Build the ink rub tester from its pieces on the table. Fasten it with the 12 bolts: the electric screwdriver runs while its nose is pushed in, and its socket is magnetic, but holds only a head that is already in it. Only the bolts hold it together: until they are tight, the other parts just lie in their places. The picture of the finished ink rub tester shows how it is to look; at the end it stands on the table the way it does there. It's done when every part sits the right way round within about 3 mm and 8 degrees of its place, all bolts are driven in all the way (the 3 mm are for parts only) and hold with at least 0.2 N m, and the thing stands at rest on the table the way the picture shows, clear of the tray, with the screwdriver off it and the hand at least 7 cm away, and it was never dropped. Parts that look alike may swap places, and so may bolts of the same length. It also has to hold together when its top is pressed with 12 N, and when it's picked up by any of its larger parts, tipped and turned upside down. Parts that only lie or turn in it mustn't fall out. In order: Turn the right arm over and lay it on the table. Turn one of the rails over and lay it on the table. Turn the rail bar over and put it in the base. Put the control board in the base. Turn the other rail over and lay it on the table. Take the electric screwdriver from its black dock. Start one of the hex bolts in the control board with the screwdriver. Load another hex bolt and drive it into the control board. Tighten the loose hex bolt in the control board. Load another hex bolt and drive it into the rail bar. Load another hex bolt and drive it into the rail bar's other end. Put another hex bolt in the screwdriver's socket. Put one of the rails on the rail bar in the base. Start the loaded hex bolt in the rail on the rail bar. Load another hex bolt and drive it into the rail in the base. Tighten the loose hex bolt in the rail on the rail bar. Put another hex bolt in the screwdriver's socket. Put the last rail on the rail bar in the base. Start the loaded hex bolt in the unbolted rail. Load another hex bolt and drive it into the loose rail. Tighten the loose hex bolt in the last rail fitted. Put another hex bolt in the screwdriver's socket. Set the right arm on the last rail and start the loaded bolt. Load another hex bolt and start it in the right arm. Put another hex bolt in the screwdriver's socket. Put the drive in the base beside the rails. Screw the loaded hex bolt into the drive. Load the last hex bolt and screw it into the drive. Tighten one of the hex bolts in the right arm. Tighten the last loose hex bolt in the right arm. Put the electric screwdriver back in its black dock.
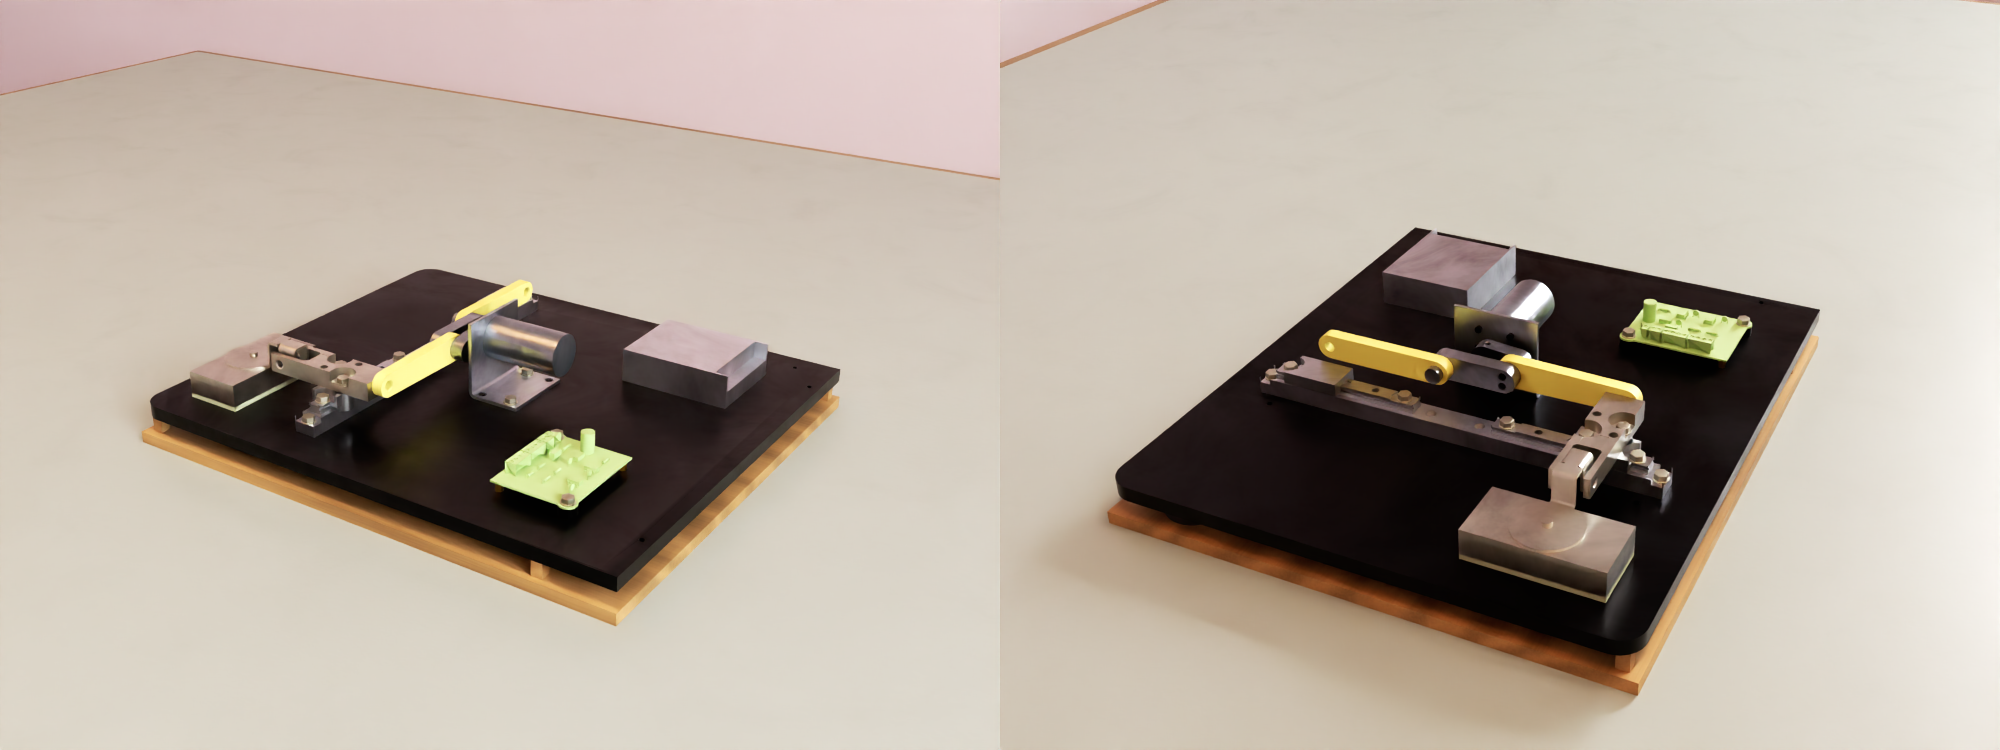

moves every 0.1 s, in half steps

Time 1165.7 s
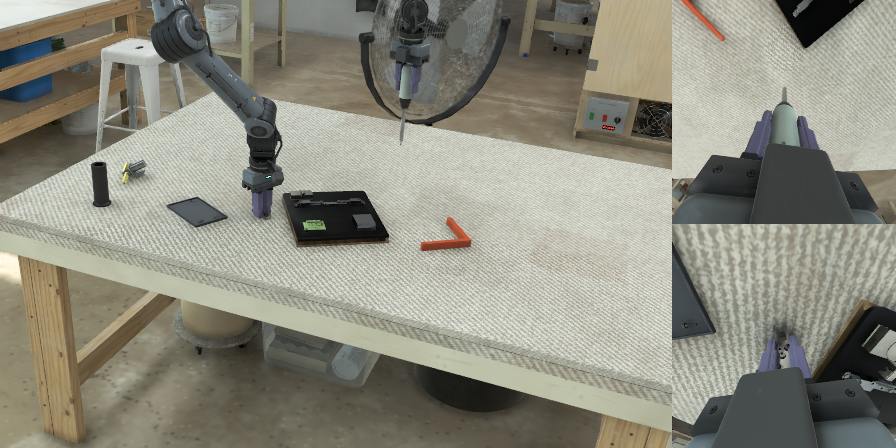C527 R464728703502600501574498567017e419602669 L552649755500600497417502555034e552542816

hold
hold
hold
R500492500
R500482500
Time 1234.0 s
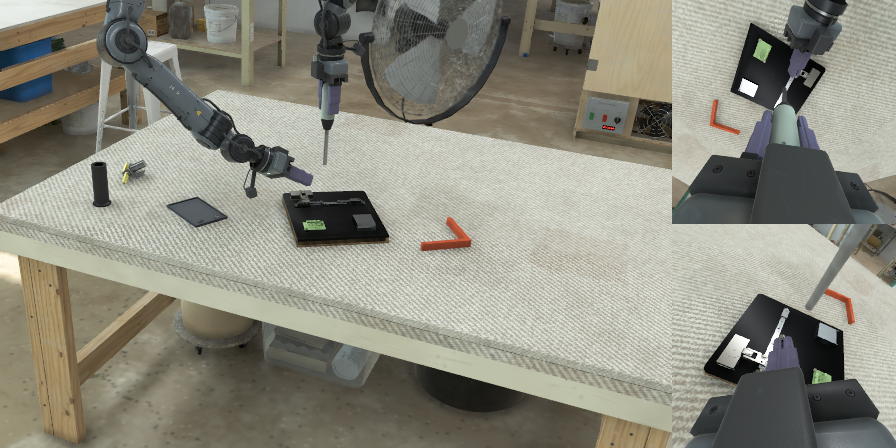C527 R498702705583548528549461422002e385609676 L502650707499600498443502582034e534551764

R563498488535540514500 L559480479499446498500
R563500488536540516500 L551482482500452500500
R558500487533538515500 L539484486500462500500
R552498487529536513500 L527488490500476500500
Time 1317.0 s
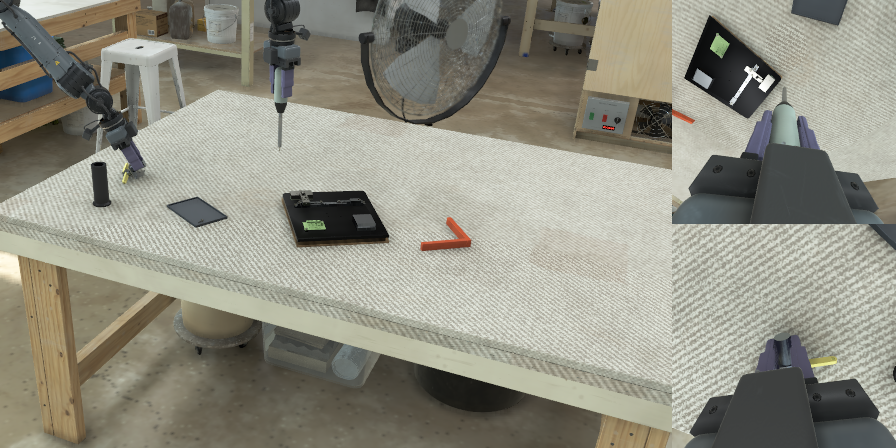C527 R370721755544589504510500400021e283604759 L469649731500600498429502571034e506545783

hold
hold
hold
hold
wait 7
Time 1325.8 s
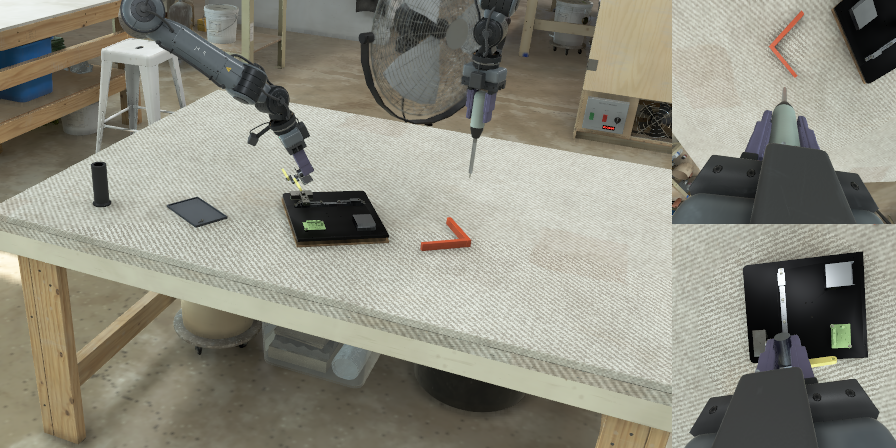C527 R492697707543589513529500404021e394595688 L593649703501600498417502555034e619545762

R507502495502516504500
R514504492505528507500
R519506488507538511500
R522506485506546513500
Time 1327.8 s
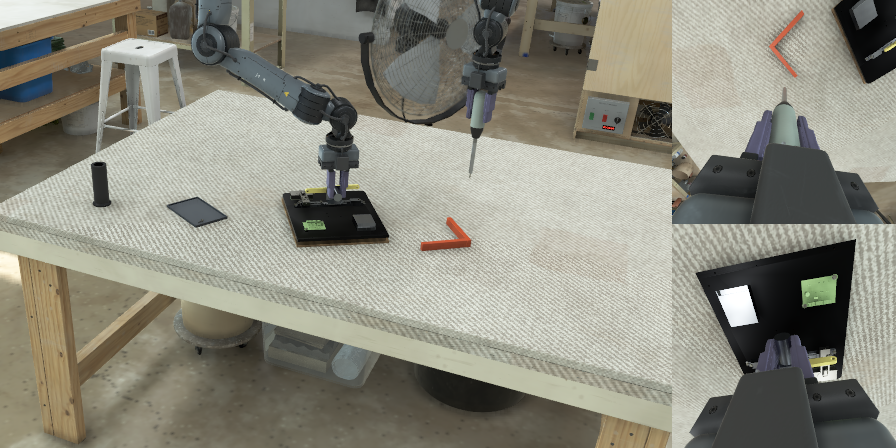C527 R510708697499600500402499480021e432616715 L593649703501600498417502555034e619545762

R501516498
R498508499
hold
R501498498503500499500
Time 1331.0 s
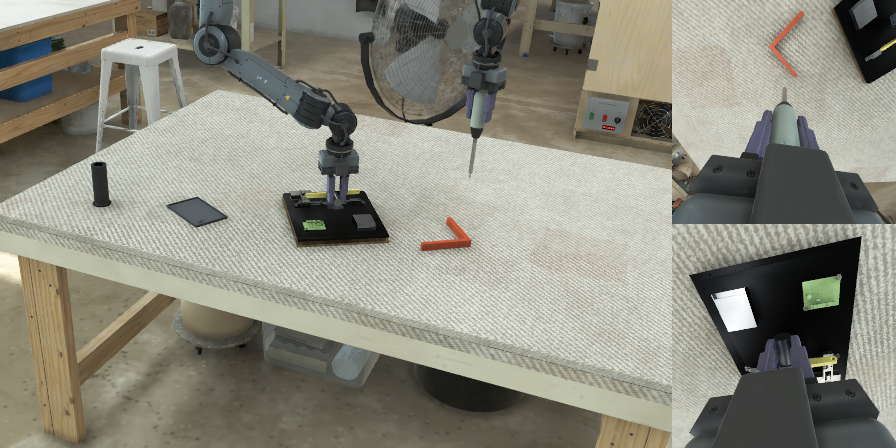C527 R510711696499600501402500480021e433616715 L593649703501600498417502555034e619545762

hold
hold
hold
hold
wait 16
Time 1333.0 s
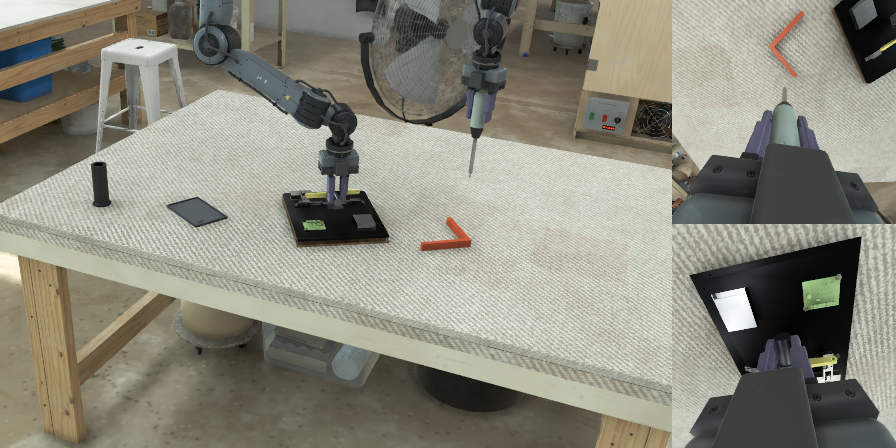C527 R510711696499600501402500480021e433616715 L593649703501600498417502555034e619545762

hold
hold
hold
hold
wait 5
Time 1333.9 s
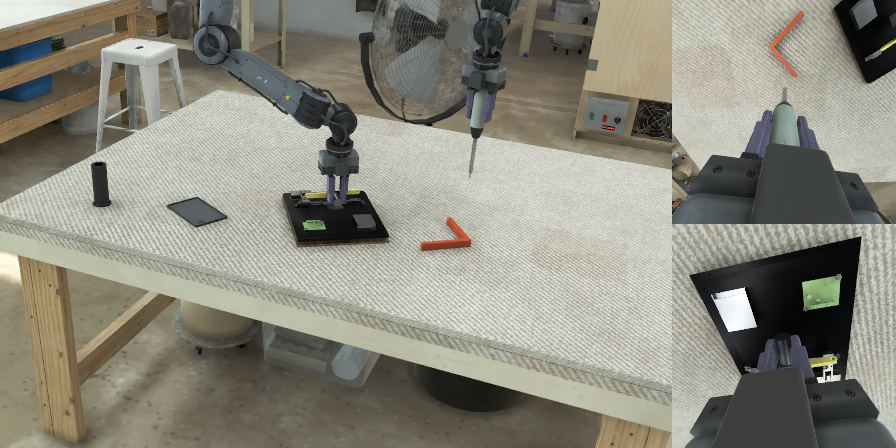C527 R510711696499600501402500480021e433616715 L593649703501600498417502555034e619545762

hold
hold
hold
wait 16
R500500500
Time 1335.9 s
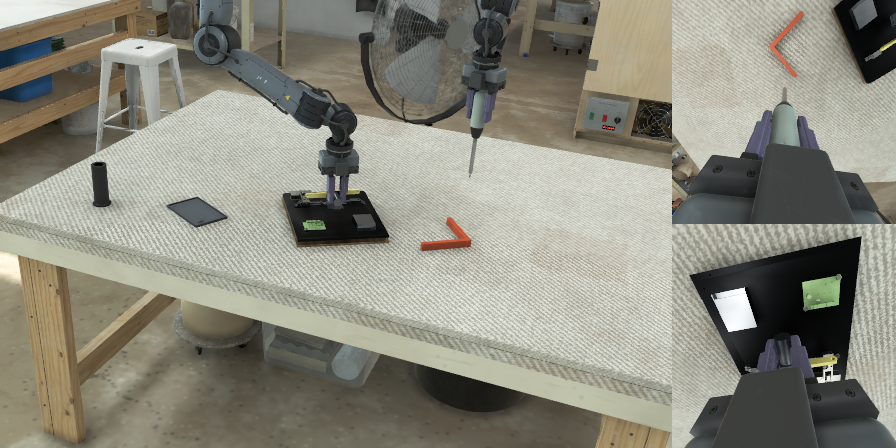C527 R510711696499600501402500480021e433616715 L593649703501600498417502555034e619545762

R500506500
R500514500497498501500
R501520498
R499520497500500500500
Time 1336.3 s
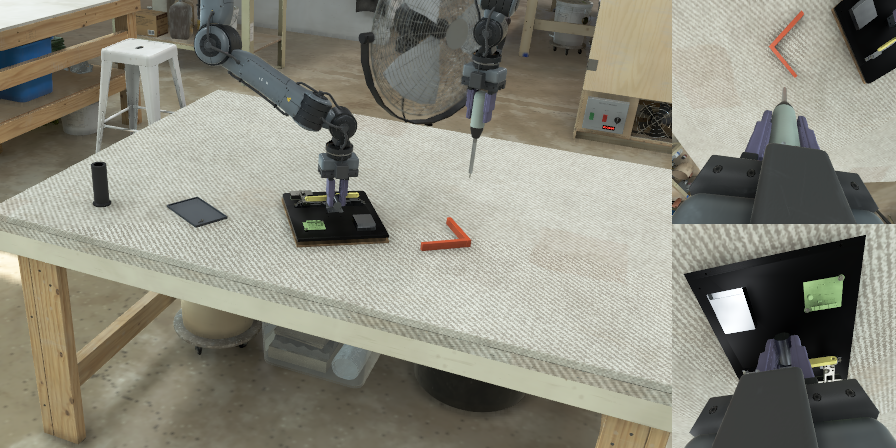C527 R510714696499600500402499479021e434616713 L593649703501600498417502555034e619545762

R501514498
R500508500
R500504500
R500500500
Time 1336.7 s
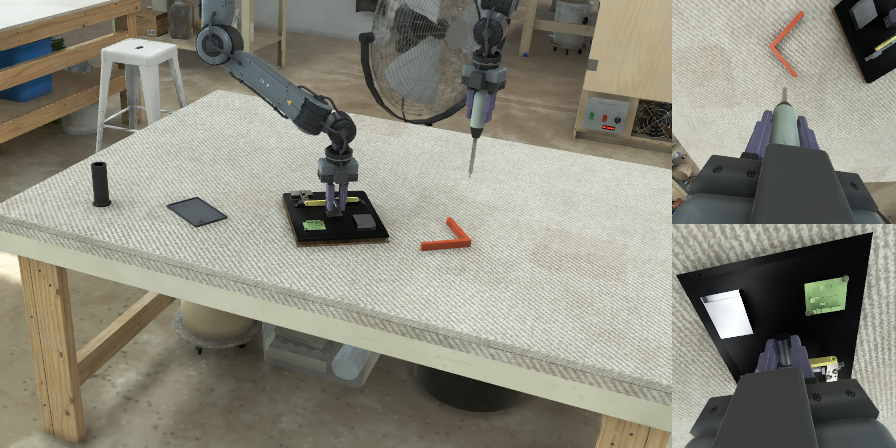C527 R510717696499600500402499479021e434616713 L593649703501600498417502555034e619545762

hold
hold
hold
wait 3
R501500503
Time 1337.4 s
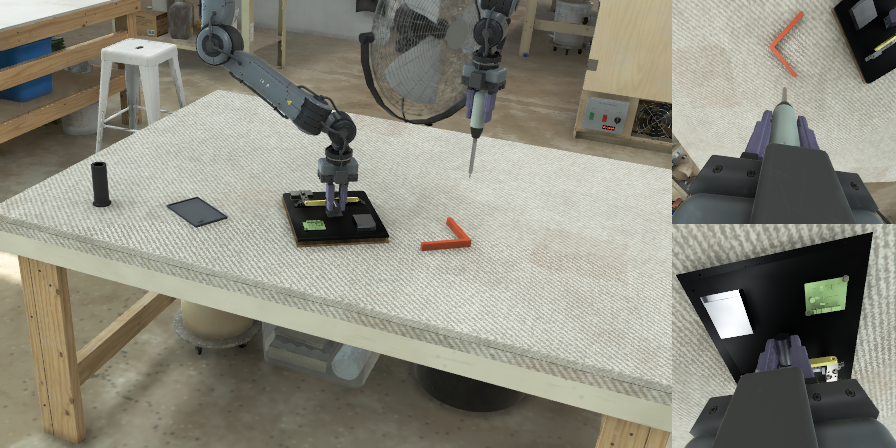C527 R510716696499600500402499479021e434616713 L593649703501600498417502555034e619545762

R500500507
R500500509
R499500506
R499502502
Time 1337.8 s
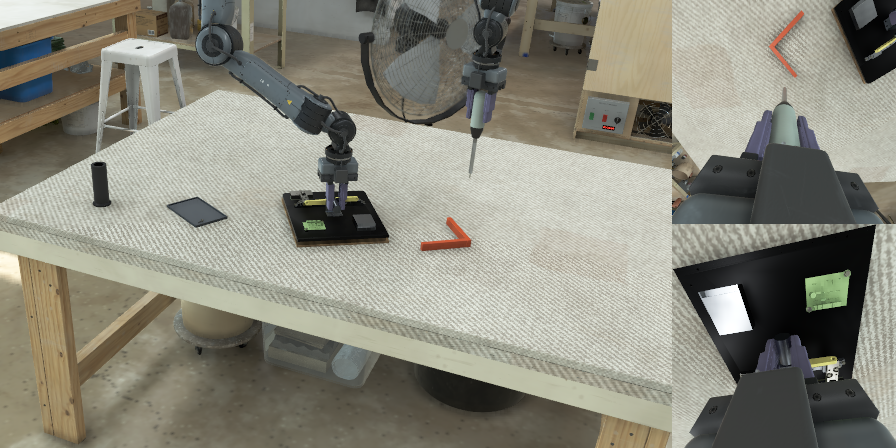C527 R510717698499600500402499479021e434616714 L593649703501600498417502555034e619545762

R500504500
R500506500
R499504502
hold
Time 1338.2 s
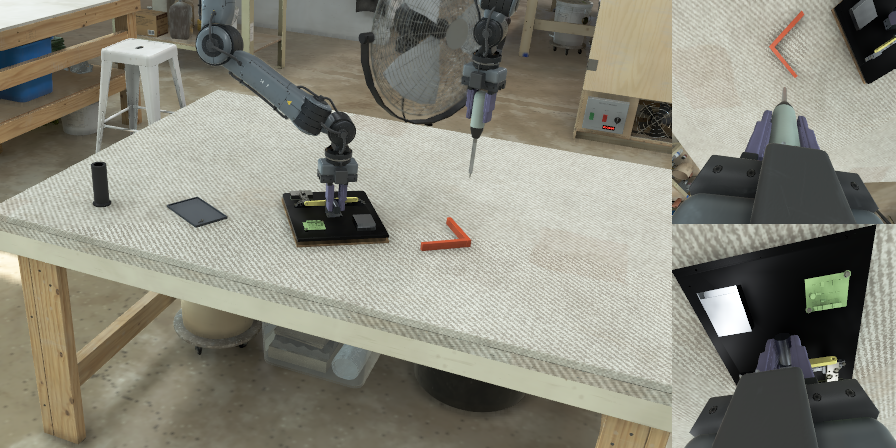C527 R509717697499600500402499479021e434616713 L593649703501600498417502555034e619545762

hold
hold
hold
hold
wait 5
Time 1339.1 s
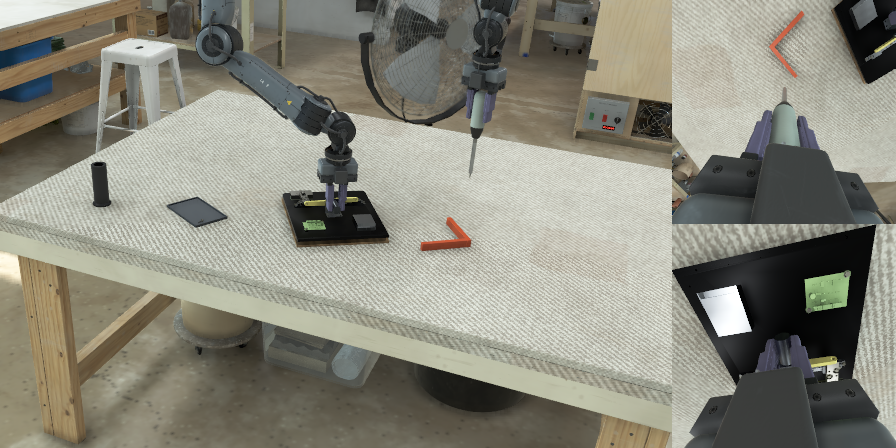C527 R509717697499600500402499479021e434616713 L593649703501600498417502555034e619545762

hold
hold
hold
hold
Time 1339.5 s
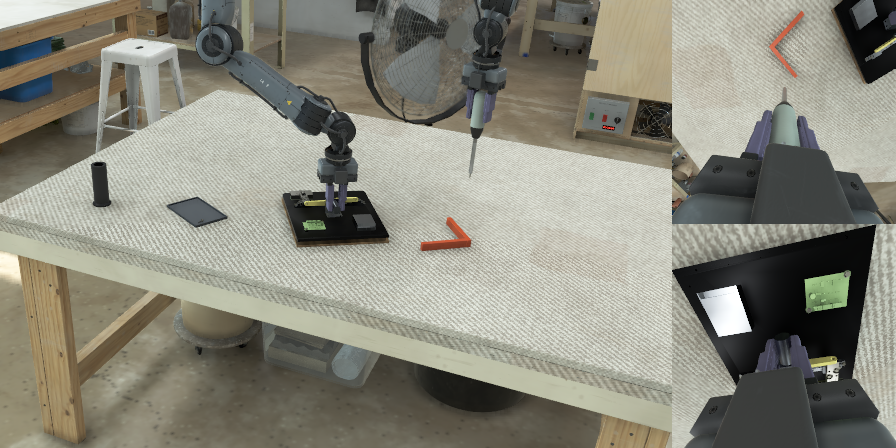C527 R509717697499600500402499479021e434616713 L593649703501600498417502555034e619545762

hold
hold
hold
hold
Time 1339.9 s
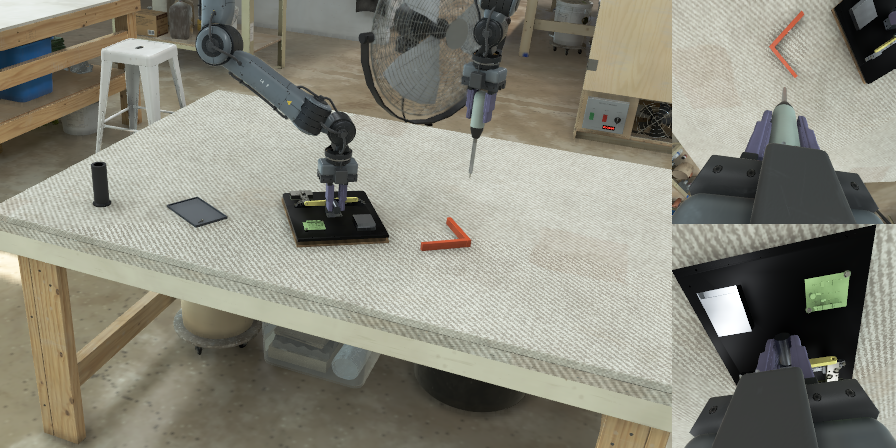C527 R509717697499600500402499479021e434616713 L593649703501600498417502555034e619545762

hold
hold
hold
hold
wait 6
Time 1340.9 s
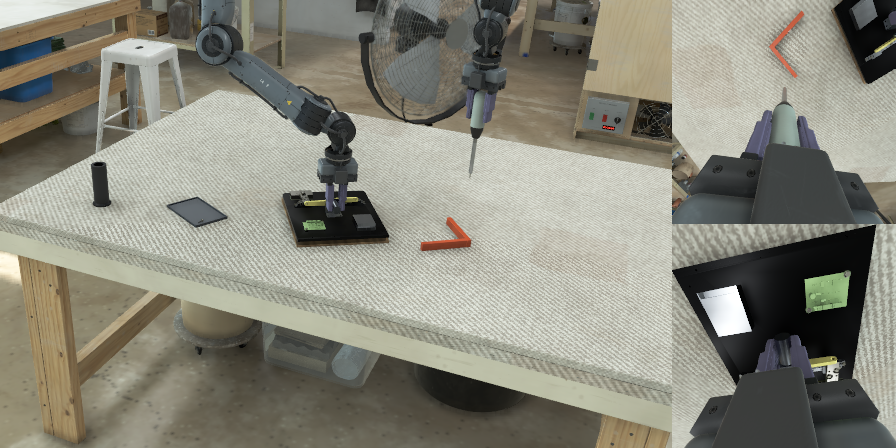C527 R509717697499600500402499479021e434616713 L593649703501600498417502555034e619545762

hold
hold
hold
hold
hold
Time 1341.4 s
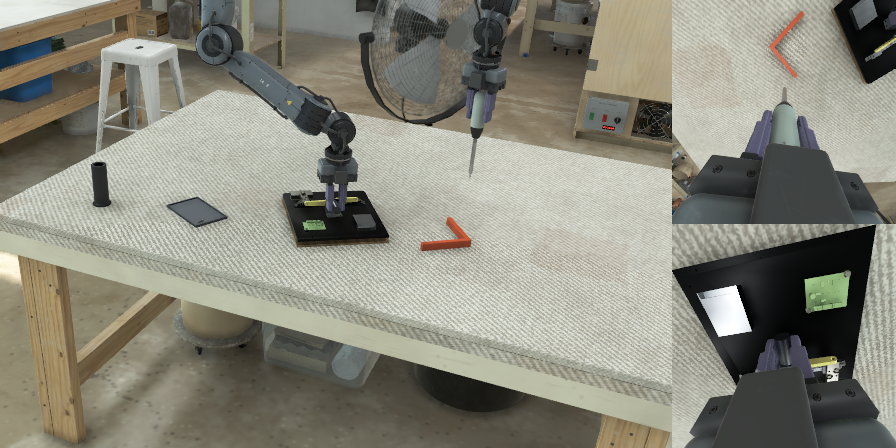C527 R509717697499600500402499479021e434616713 L593649703501600498417502555034e619545762

hold
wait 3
R499502502500500500514
R499504502500500500507
hold
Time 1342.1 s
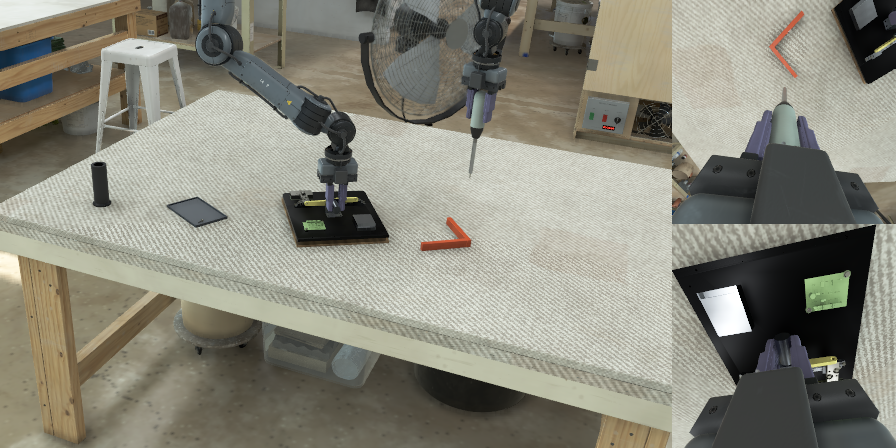C527 R509717697499600500402499479021e434616713 L593649703501600498417502555034e619545762

hold
hold
hold
hold
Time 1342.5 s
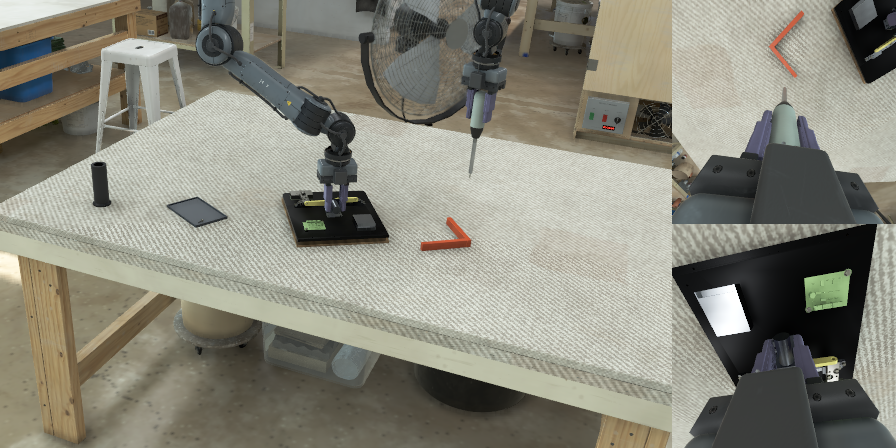C527 R509718698499600500402499479028e434616713 L593649703501600498417502555034e619545762

R500492500
R500482500500500500517e492500498
R501470498
R502462497500500500525
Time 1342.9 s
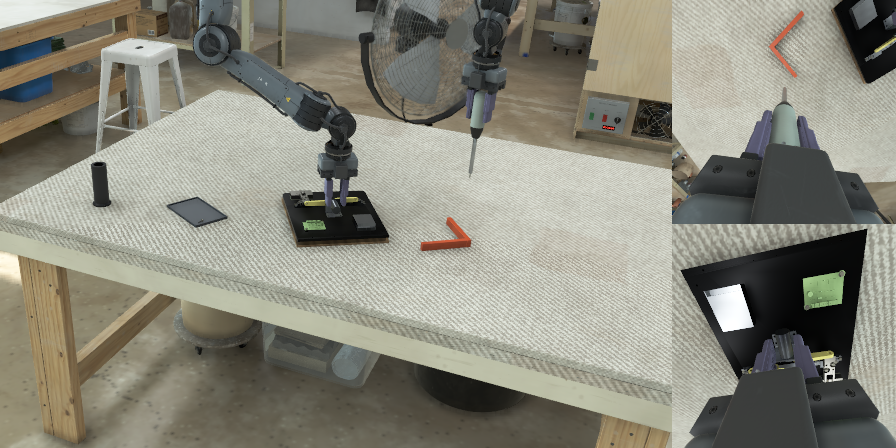C527 R509713697499600500402499479028e433616714 L593649703501600498417502555034e619545762

R501462498
R500470500
R500482500
hold
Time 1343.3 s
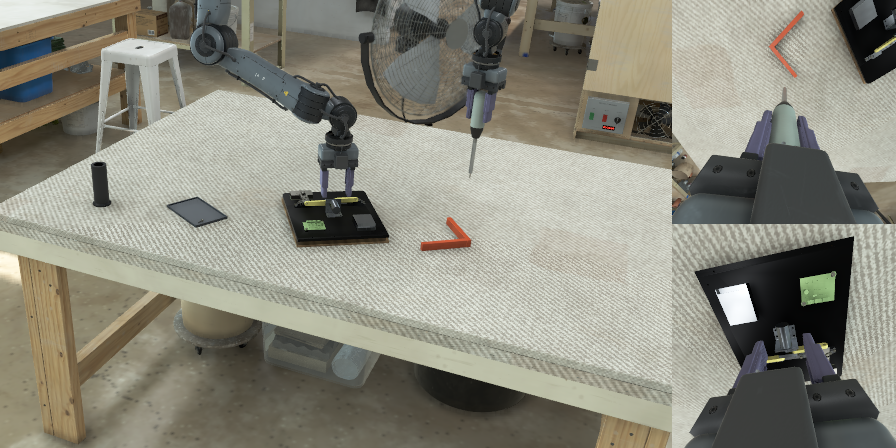C527 R509707697499600500402499479053e431616716 L593649703501600498417502555034e619545762

hold
hold
hold
hold
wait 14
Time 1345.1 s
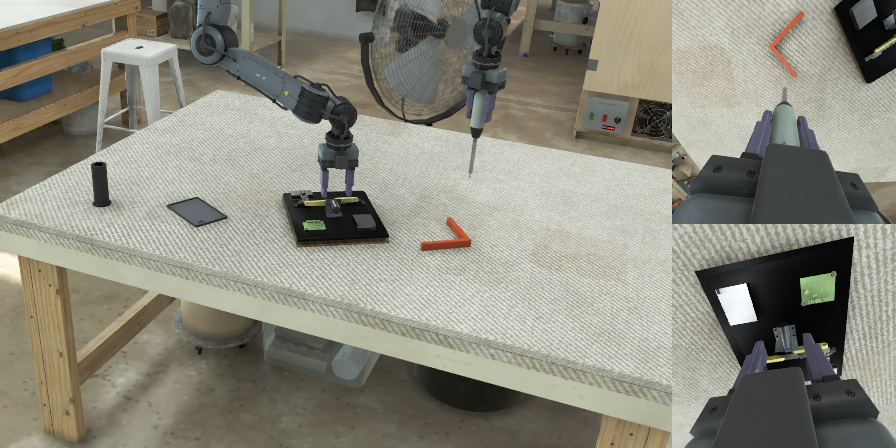C527 R509707697499600500402499479053e431616716 L593649703501600498417502555034e619545762

hold
hold
hold
hold
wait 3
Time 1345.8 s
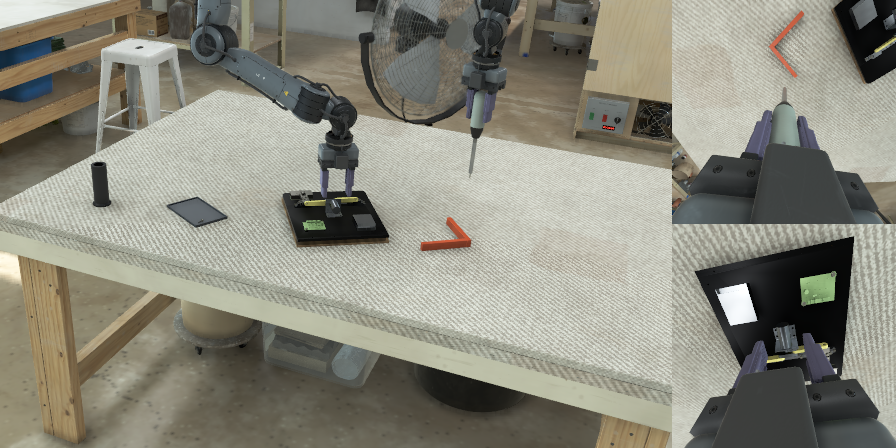C527 R509707697499600500402499479053e431616716 L593649703501600498417502555034e619545762

hold
hold
hold
hold
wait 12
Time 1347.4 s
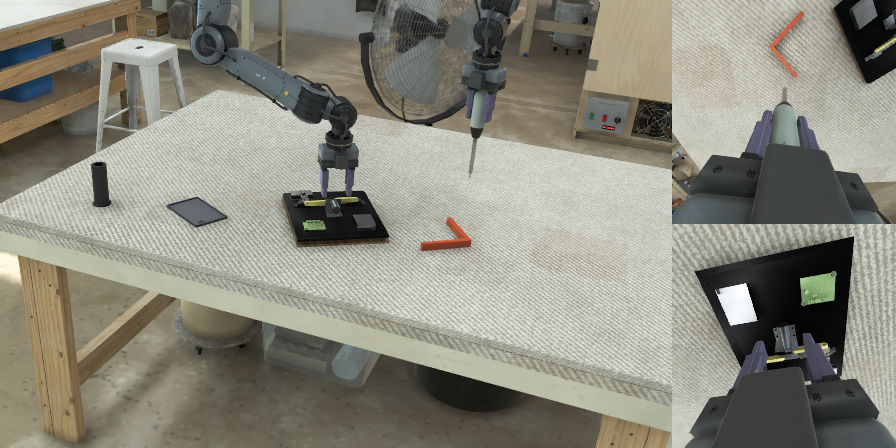C527 R509707697499600500402499479053e431616716 L593649703501600498417502555034e619545762

hold
hold
hold
hold
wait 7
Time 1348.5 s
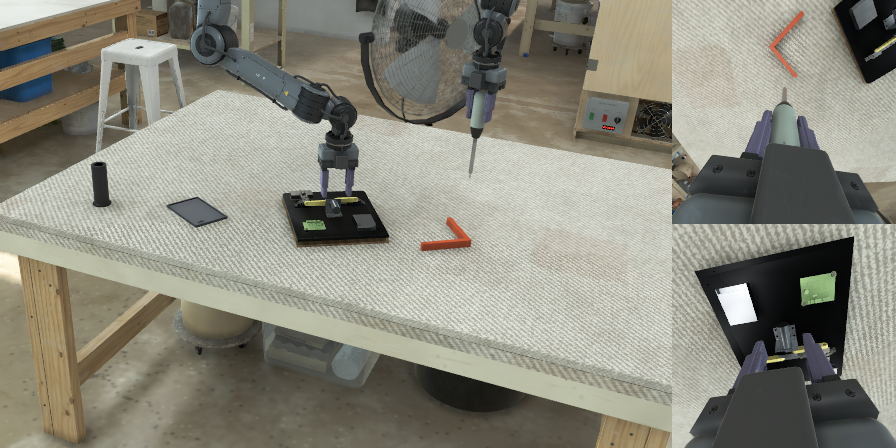C527 R509707697499600500402499479053e431616716 L593649703501600498417502555034e619545762

hold
hold
hold
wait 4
R498500499500498500500 L498498499
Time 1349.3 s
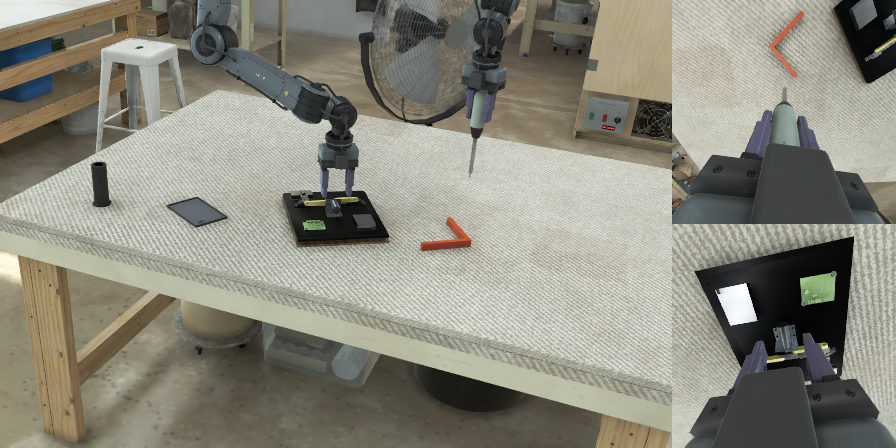C527 R509707697499600500402499479053e431616716 L593649703501600498417502555034e619545762

R492500498500492500500 L488502500500506500500
R482500495499484502500 L473504499500512500500
R468502491496472502500 L448508498500520500500
R454500488496458502500 L428510498500530500500
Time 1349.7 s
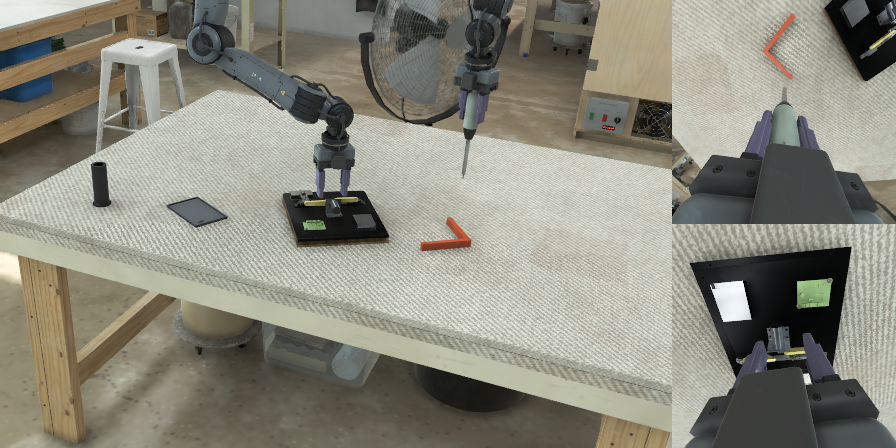C527 R505707696498600499406498467053e428616714 L587651703500600498422502563034e617547759

R440498484495448504500e454486460 L410516497500538500500
R434500483494444506500 L404518496500540500500
R433500480494442506500 L399520495500542500500e464516442
R431502484496442507500 L400518498500542500500
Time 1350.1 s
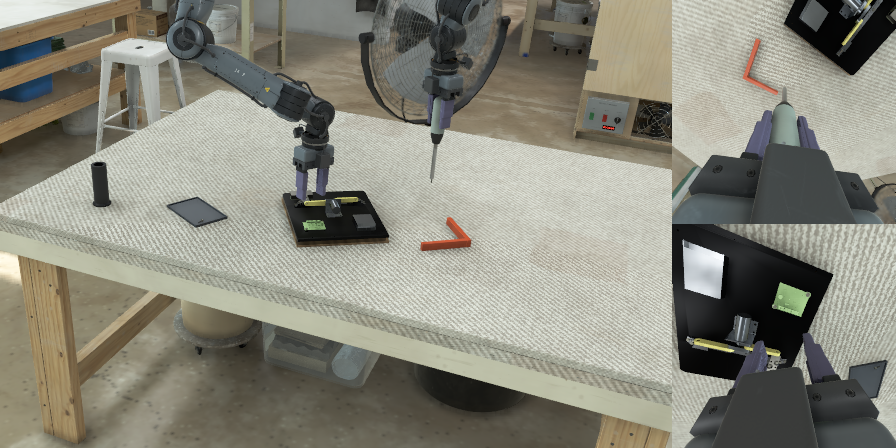C527 R491707692496600493428493431053e417612704 L566655703500600498445502583034e611550748

R429504483498444508500 L403516497500542500500
R428504484500444509503 L403514497501542503500
R427504483499442511500 L400514498501542503500
R425506487498444512493 L400512498500542500500e437514441
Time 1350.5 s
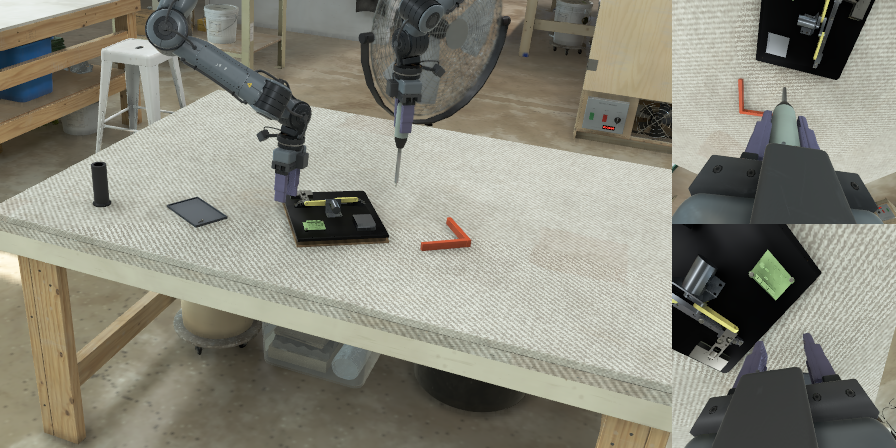C527 R475708687493599489465487407053e406605695 L545659703498600498474501597034e600555736

R423510490499444513500 L402514495500542500500
R420512491499444513485 L403516493500542500500
R417514492500444516500 L403518497500542500500
R414514497499444518488 L408520500499538502500
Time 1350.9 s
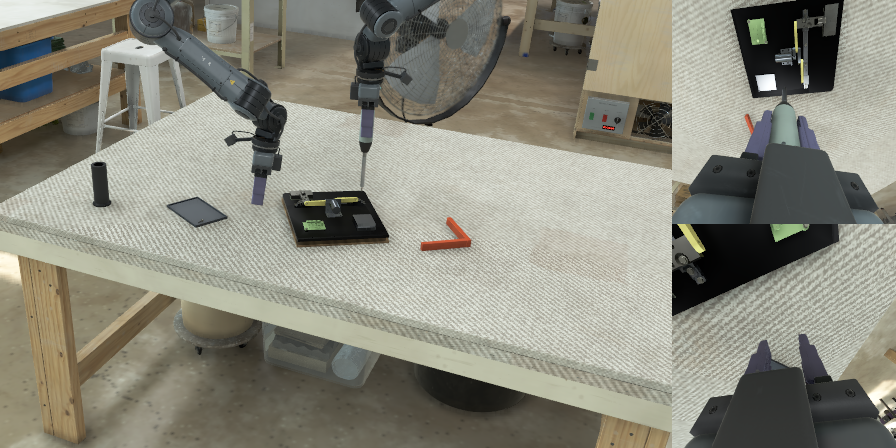C527 R457710685488598484508485401041e399597687 L524663703498600499506502600034e584559724

R413516499498446520500 L430528501499528502500
R409518501500446521494 L459532499500518500500e454516483
R410518500501446522500 L484530500
R412518496500446521496e493474475 L497522498
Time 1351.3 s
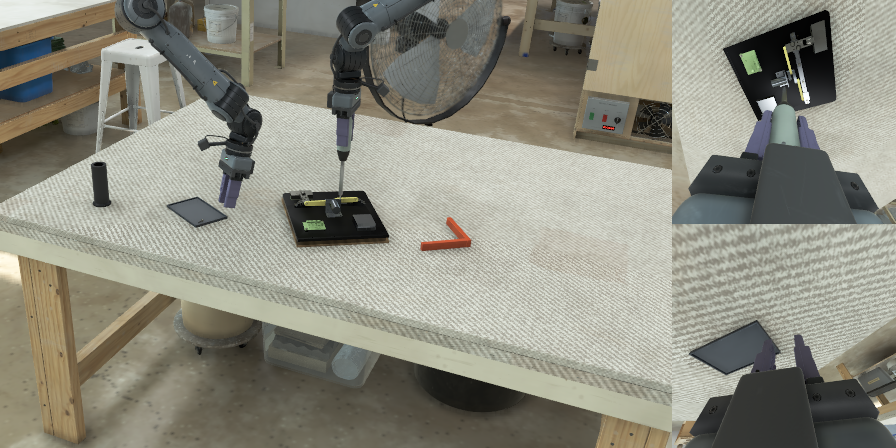C527 R438714684481596478550490414030e394590683 L513670703498600499521502598034e574564720

R422516495498452520500 L500510500
R433510492499458518500 L500502500
R453506494500470512500
R473502494500484507500
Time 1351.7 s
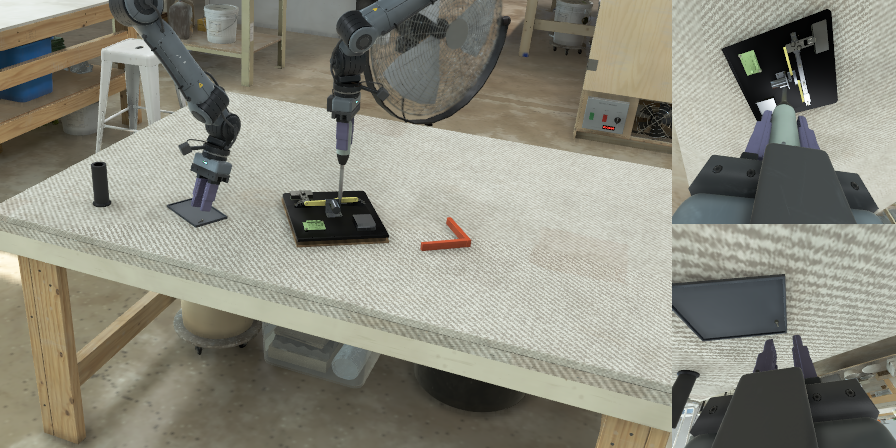C527 R423716682478593470575497434026e394587679 L513672703498600499521502598034e573565721

R491500500501492503500
R500500500500498500503
R500500500
hold
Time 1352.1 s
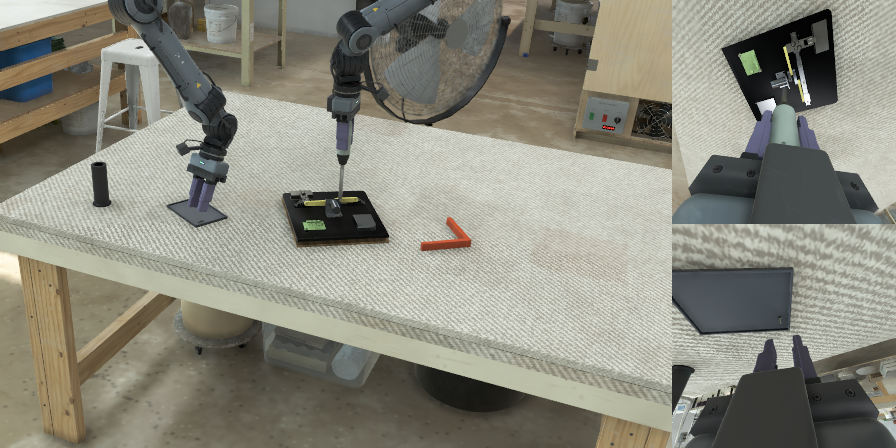C527 R422716682477593470577498437026e394586678 L514672703498600499521502598034e573565721

hold
R502500501500500500495
hold
hold
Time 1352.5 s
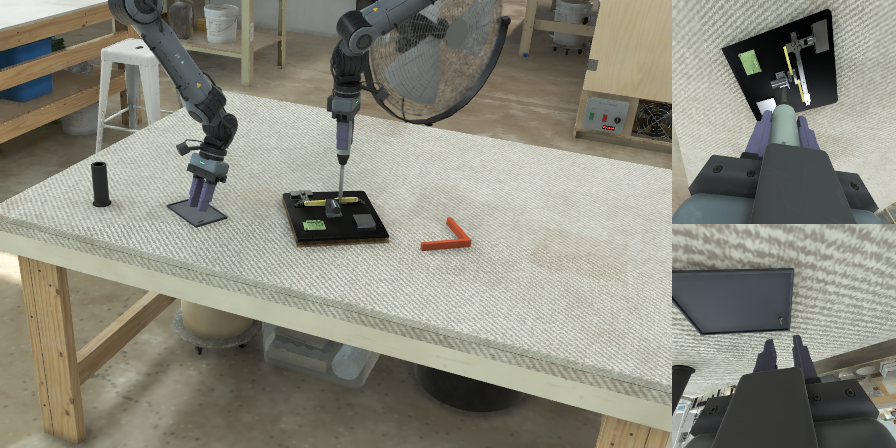C527 R422716682477593470577498437024e394586678 L514671703498600499521502598034e573565721

hold
hold
hold
hold
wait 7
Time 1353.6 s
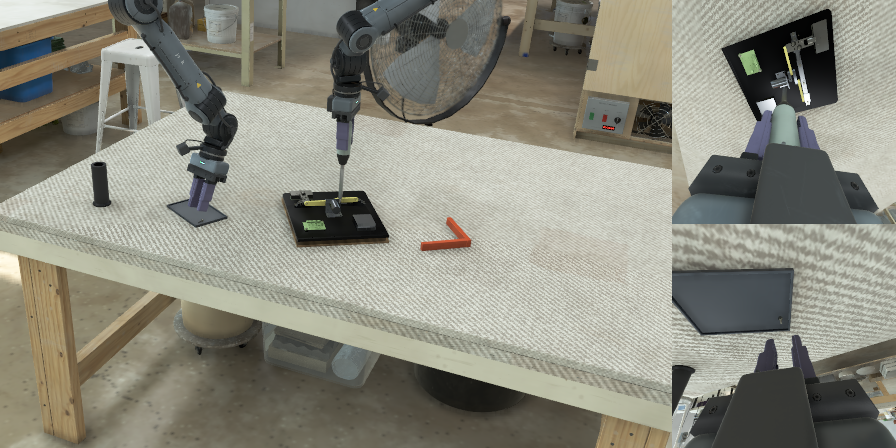C527 R422716682477593470577498437024e394586678 L514671703498600499521502598034e573565721

hold
hold
hold
hold
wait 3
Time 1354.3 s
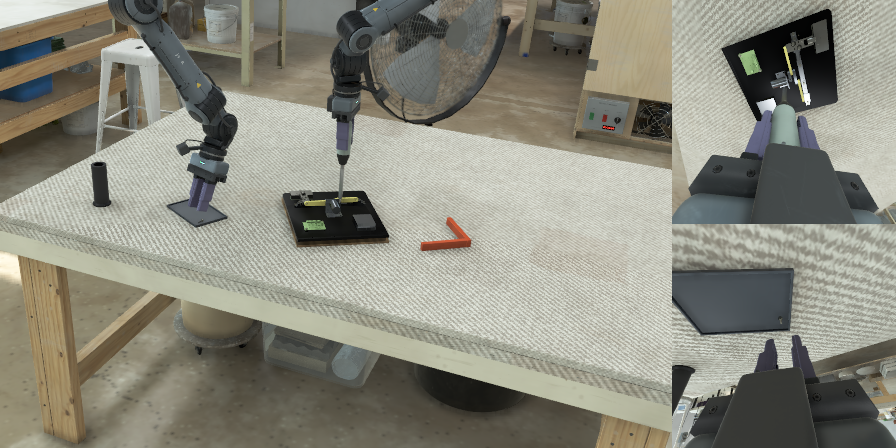C527 R422716682477593470577498437024e394586678 L514671703498600499521502598034e573565721

hold
hold
hold
hold
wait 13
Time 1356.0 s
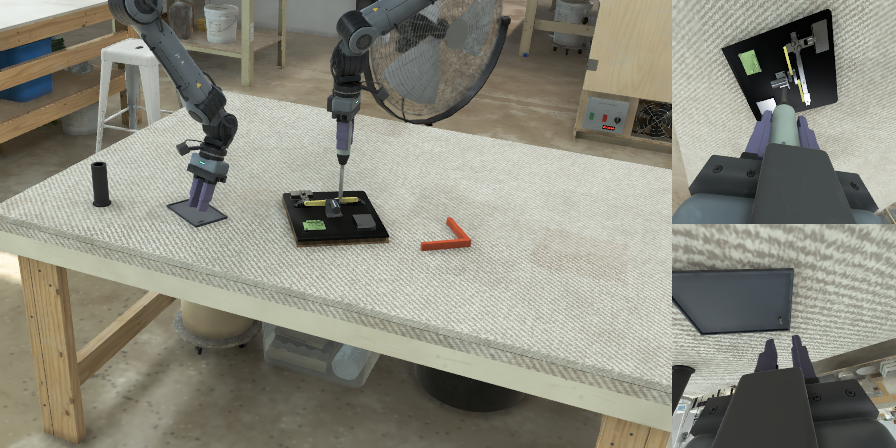C527 R422716682477593470577498437024e394586678 L514671703498600499521502598034e573565721

hold
hold
hold
hold
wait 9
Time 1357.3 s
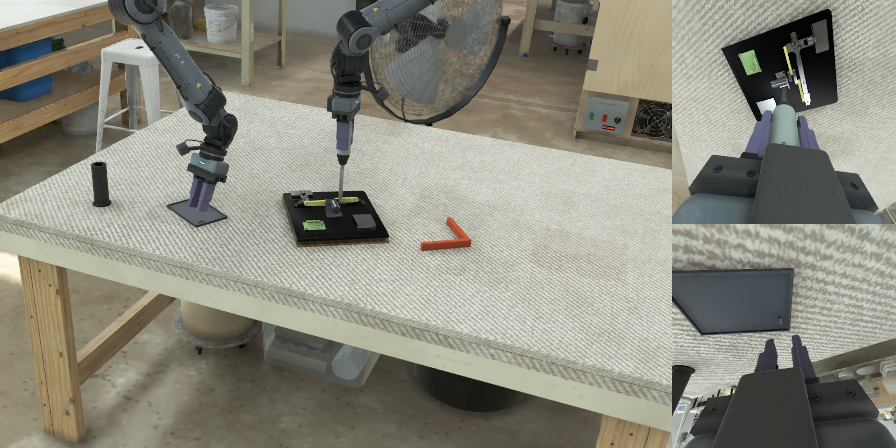C527 R422716682477593470577498437024e394586678 L514671703498600499521502598034e573565721

hold
hold
hold
hold
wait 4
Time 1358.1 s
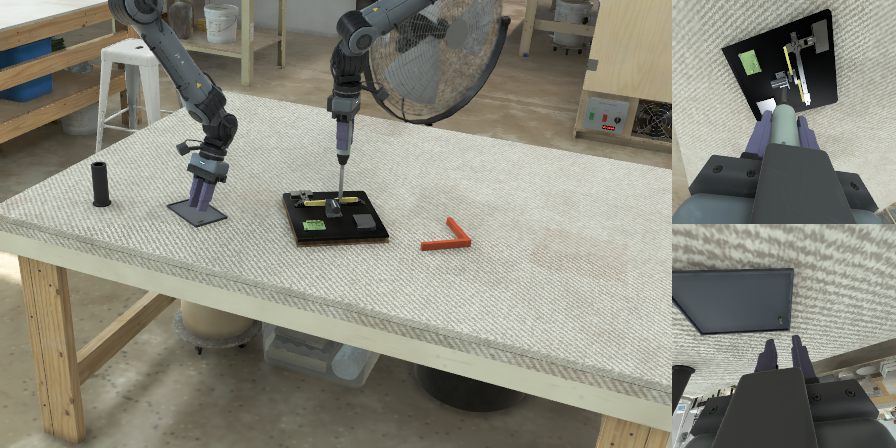C527 R422716682477593470577498437024e394586678 L514671703498600499521502598034e573565721

hold
hold
hold
hold
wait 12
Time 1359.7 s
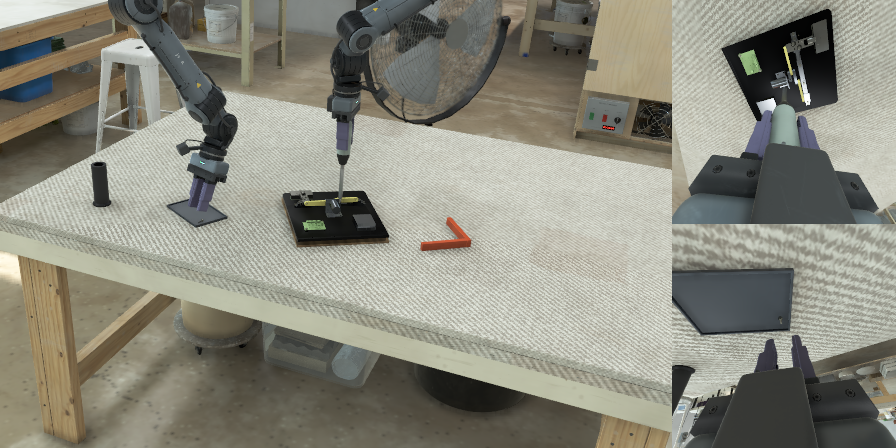C527 R422716682477593470577498437024e394586678 L514671703498600499521502598034e573565721

hold
hold
hold
hold
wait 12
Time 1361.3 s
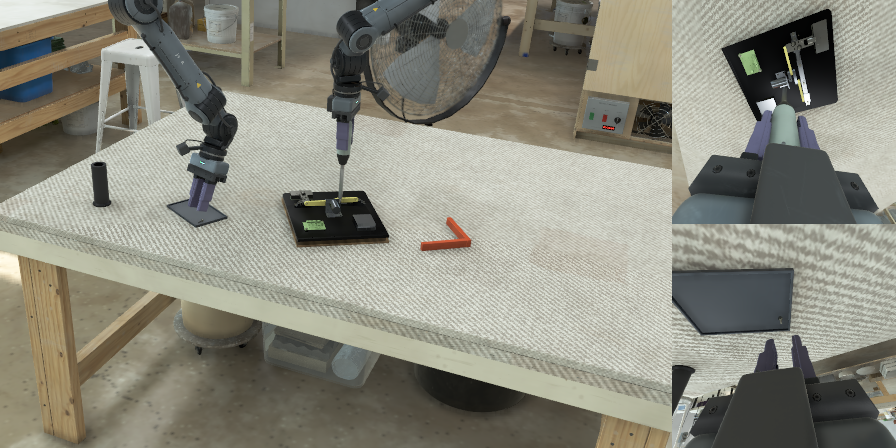C527 R422716682477593470577498437024e394586678 L514671703498600499521502598034e573565721

hold
hold
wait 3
R500502500500500500494
R498510499504502498500 L500506500
